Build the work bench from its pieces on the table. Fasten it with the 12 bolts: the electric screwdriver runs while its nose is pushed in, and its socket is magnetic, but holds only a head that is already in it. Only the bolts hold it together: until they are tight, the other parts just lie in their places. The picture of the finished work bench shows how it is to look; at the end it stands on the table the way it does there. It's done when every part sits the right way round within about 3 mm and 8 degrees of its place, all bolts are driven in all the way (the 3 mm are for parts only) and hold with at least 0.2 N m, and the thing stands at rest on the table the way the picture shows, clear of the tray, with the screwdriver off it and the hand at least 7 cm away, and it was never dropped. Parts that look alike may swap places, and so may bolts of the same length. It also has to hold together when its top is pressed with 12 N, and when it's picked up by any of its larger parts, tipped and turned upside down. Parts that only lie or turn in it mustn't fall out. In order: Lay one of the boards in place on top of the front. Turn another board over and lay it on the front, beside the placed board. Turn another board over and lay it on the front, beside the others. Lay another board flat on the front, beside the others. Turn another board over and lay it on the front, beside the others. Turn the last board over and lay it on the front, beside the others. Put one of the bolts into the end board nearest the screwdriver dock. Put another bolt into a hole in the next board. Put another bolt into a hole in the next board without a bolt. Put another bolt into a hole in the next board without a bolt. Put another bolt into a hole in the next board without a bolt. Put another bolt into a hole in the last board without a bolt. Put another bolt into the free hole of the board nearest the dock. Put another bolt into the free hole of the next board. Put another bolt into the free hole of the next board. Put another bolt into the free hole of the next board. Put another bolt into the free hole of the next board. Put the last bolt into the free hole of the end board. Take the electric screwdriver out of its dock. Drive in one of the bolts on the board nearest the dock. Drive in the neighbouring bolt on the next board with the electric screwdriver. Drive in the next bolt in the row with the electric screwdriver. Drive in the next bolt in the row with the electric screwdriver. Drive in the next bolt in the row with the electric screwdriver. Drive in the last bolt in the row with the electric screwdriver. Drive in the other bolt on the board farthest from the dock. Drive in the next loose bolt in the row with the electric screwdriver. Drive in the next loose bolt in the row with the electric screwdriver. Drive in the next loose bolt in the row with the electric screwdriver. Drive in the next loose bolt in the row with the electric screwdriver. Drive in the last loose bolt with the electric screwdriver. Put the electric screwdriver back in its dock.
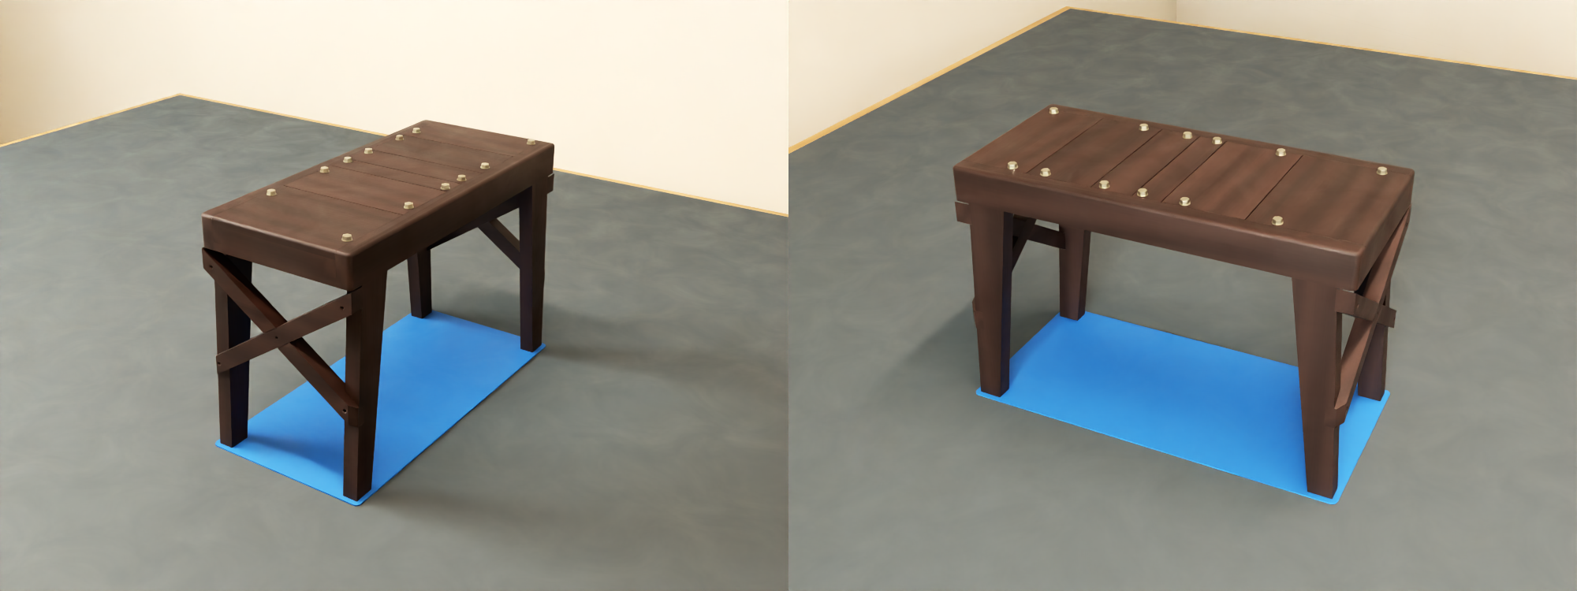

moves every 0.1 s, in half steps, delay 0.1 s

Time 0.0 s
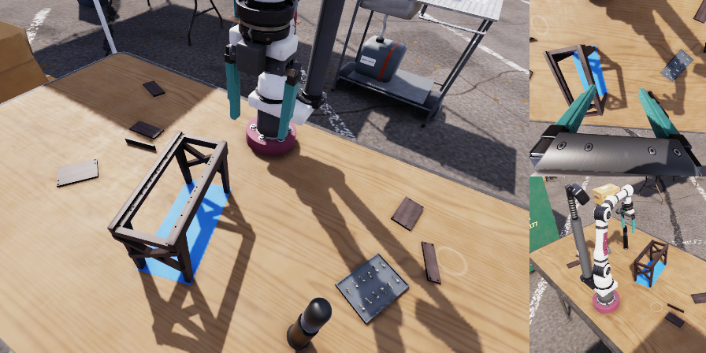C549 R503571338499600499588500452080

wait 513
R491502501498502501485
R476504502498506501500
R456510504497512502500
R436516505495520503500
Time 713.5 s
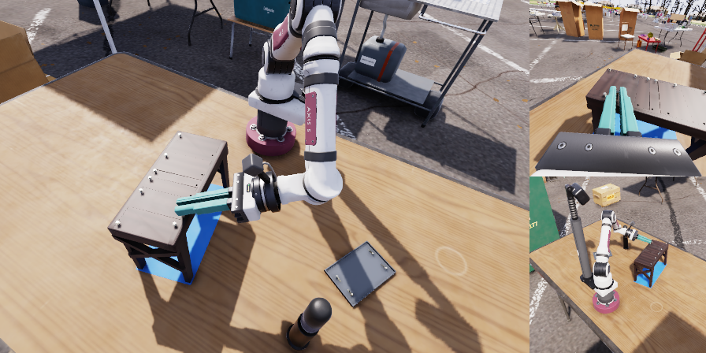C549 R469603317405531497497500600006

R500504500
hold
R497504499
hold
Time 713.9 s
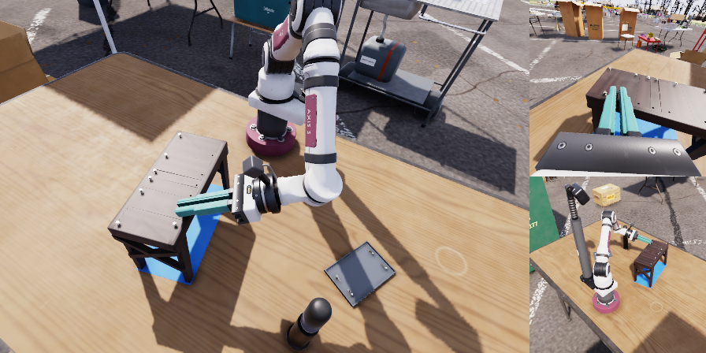C549 R469603317405531497497500600006

R498504501
R498504501
hold
R500502500
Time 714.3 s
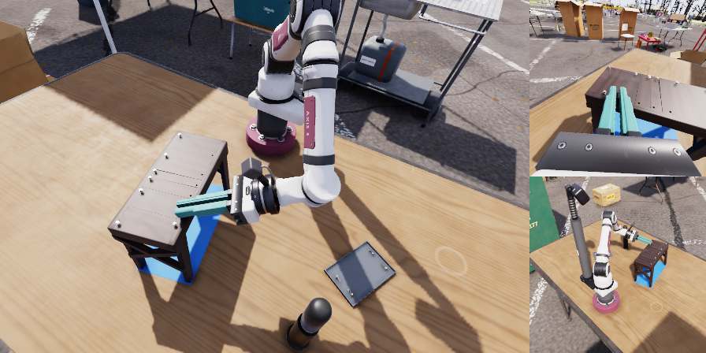C549 R468604317405531497497500600006

hold
R500502500
hold
hold
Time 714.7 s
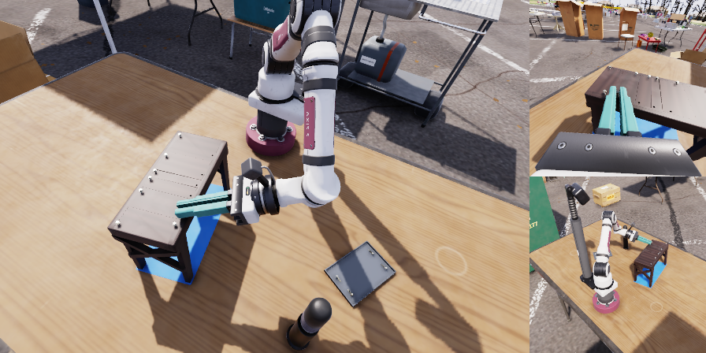C549 R468605317405531497497500600006

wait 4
R500502500
R502504499
R502506499
R500504500500500500504
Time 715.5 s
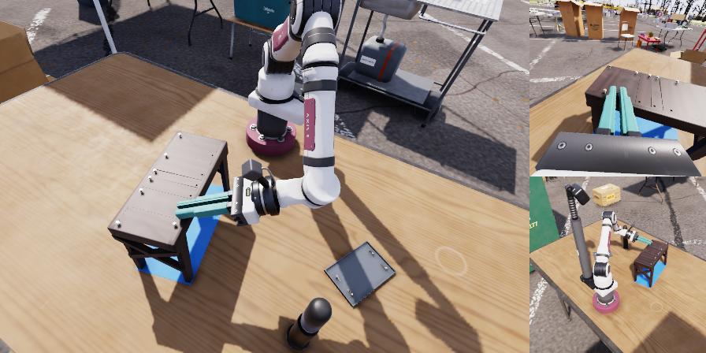C549 R468606317405531497497500600006

hold
hold
hold
hold
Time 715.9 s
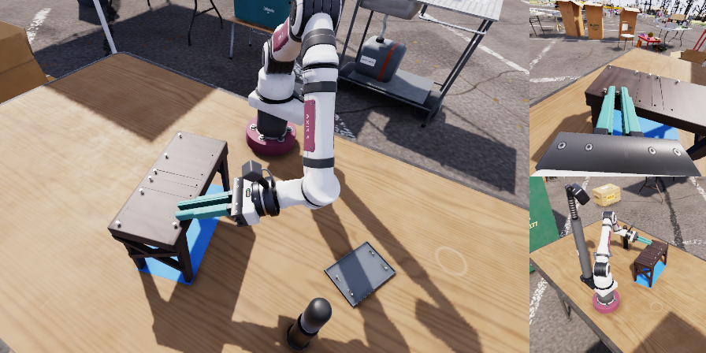C549 R468606317405531497497500600010

hold
hold
hold
hold
